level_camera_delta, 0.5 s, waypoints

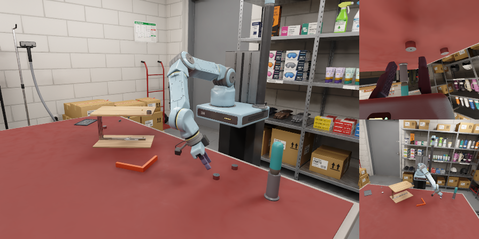R 113 386 834, 54 84 -7, 14 0 99, 44. Base. Camera 450, 0 26 97, 100 -1 0

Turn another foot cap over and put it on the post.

R527530491500499500488 B500500500
